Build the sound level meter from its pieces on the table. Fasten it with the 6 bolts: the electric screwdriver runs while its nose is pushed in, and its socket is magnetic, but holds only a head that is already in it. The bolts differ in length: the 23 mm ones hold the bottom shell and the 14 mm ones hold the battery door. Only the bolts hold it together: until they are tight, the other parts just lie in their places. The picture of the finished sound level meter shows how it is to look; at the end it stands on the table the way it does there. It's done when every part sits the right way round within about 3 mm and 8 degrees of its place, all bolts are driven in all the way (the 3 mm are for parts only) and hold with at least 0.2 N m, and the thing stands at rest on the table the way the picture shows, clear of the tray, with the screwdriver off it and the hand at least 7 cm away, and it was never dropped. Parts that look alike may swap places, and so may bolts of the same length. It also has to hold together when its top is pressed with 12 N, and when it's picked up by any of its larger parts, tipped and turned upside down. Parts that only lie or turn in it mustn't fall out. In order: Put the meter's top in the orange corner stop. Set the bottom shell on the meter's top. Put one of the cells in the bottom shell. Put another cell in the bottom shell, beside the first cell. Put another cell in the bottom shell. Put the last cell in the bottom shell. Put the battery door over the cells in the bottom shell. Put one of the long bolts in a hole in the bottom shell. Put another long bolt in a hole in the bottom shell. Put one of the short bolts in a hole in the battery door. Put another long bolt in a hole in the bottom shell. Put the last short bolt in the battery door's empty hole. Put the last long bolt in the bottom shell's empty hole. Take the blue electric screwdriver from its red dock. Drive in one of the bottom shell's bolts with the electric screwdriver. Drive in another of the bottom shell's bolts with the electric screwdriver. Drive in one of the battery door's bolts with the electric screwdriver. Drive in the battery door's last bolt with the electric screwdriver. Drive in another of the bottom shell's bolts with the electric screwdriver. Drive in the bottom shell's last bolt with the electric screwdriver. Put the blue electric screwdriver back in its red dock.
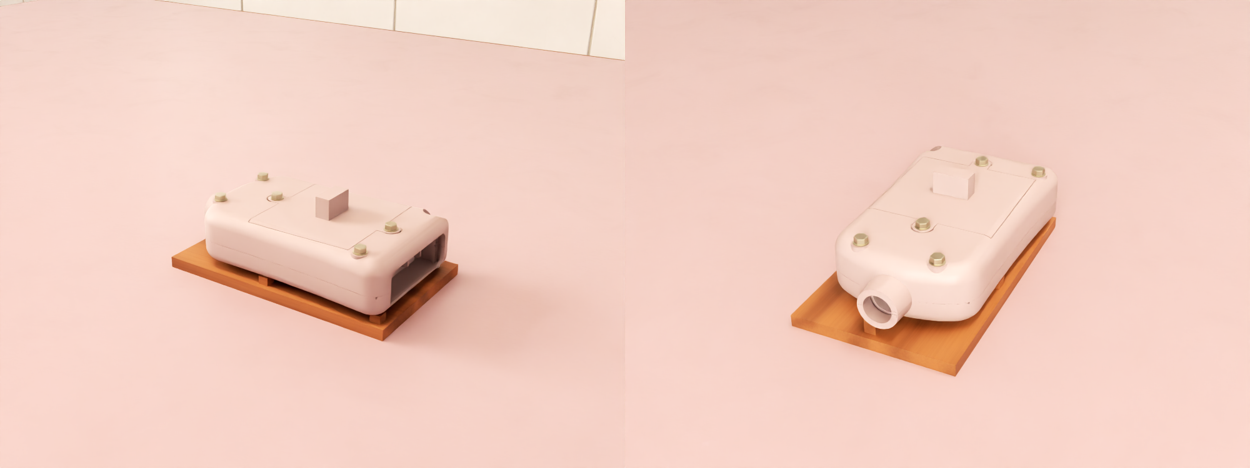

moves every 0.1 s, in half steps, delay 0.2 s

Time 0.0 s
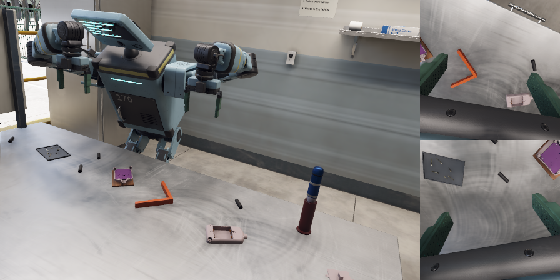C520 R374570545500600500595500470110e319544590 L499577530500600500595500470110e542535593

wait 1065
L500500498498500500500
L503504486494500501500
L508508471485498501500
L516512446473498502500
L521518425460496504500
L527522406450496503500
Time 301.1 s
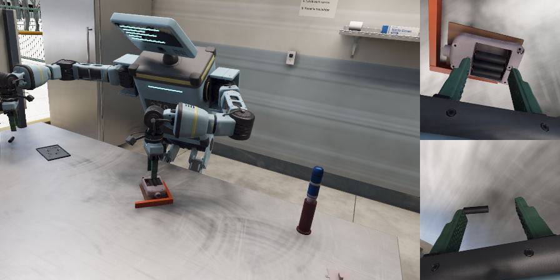C520 R282632585503600501535500406067e319570651 L459631504499600500460500592052e535580519

R477534511499508504497
R491526504
R500516502500502500500
hold
hold
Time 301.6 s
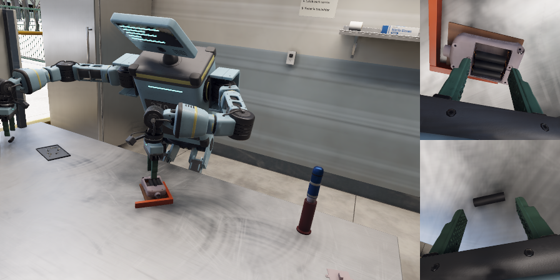C520 R276640588500600500527500404068e319571650 L459631504499600500460500592052e535580519

hold
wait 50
R500502500500500500497
R500506500
R500512502500498500496
R500518502
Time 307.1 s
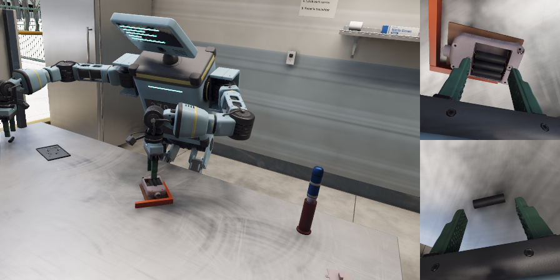C520 R276641588500600500527500404065e319571650 L459631504499600500460500592052e535580519

R500522500
R500520500
R500516500500500500497
R500510500500500500507
R500506500
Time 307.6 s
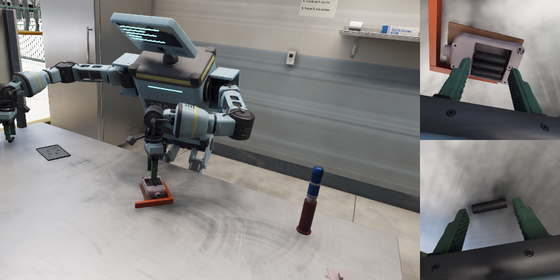C520 R276645588500600500528500404058e319572649 L459631504499600500460500592052e535580519

hold
R500502500
R500502500500500500460
R500500500500500500460
R500500502500500500460
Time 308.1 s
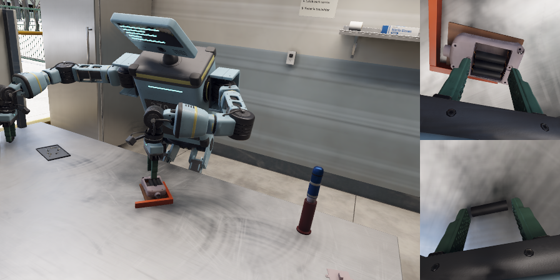C520 R276646588500600500528500404058e319572649 L459631504499600500460500592052e535580519

R500500500500500500490
R500500500500500500490
R500500500500500500490
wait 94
R500496500 L502496502
R500488500 L507490506
R500478500 L514476509
R502464500 L525460518
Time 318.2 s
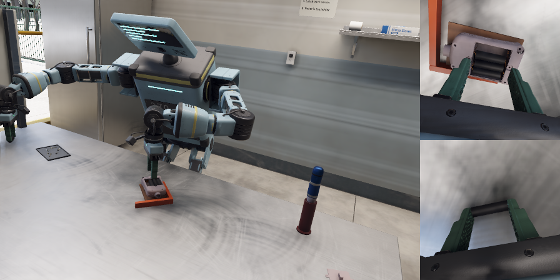C520 R276646588500600500528500404048e319572650 L459631504499600500460500592052e536579519

R507452495500504500500 L538446525
R521448490500510498500 L547434531
R537454481502516498500 L552430534
R558464470505526497500 L552430536
R576476459505534495500 L554432536
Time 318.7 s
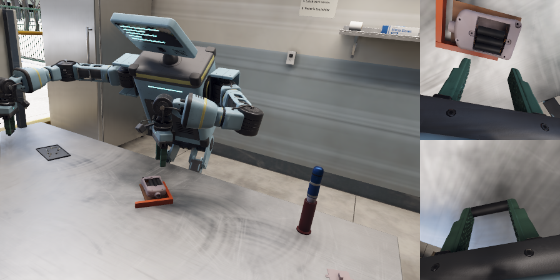C520 R279635586501600500523500403048e319570652 L468617510499600499460500592052e546573520

R586482453505538495500 L555432537e550462517
R591484450505540495500e497502477 L559434539
R593484451505542495500 L559436539
R592486453505542495500 L557438539e551454530
R592490453505542495500 L554448536
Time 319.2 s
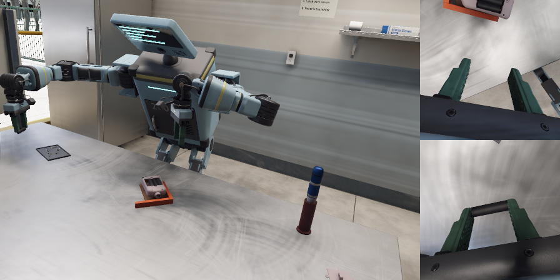C520 R301628575505600504490504401048e319570646 L484598520499600499460501592052e560563526

R593488451507542497500 L545456530
R595490451507542497500 L530472521
R595488451507544497500 L516484510
R593490451507544497500 L507494504
R592490453506544499500
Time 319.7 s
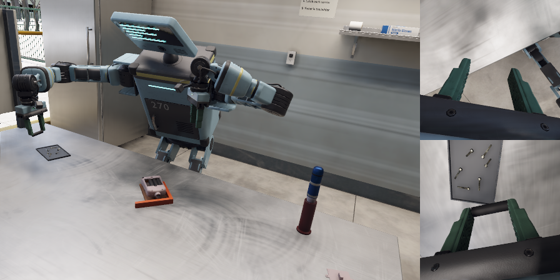C520 R327625562510599507452511413048e319572634 L495587528499600499460500592052e569557531

R594492453506544499500e507502438
R594494455506544501500 Le500496500
R594492455506544501500e516504434
R594492455504546501500
R595500457506546501500
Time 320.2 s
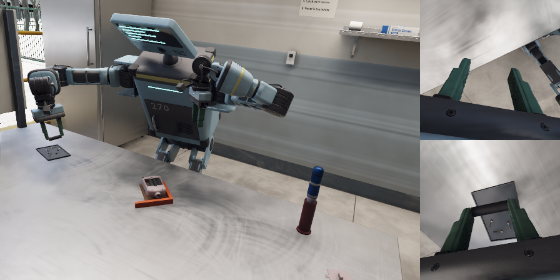C520 R355622547513599508419515443048e322572616 L496586529499600499460500592052e569557532

R594494453503546503500
R594498455505546503500
R594500455503546503500e539500427
R596500455503546503500
R596500455503548503500
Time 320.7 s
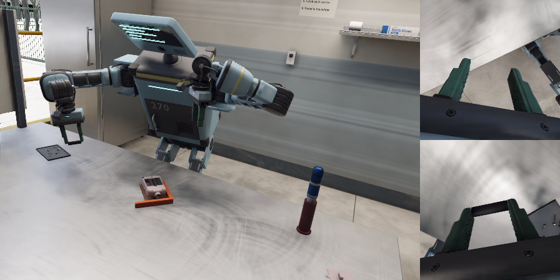C520 R378622537514599507403515479048e331575596 L496587529500600500460500592052e569558531

R596502455501548504500
R594504455501548504500
R596506455501548504500
R596508455499550504500
R595508457499550504500e574494442
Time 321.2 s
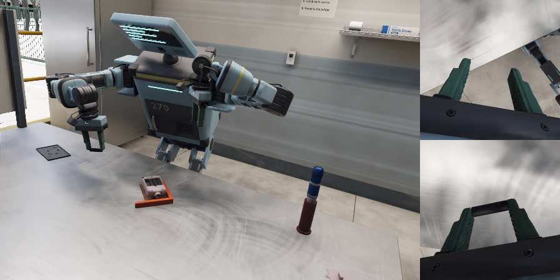C520 R404622524513599504404511524048e347576576 L496587529500600500460500592052e568558531

R593508457499548504500
R593506457497548503500
R595508459497550503500
R595508459497550503500
R591510458495548503500
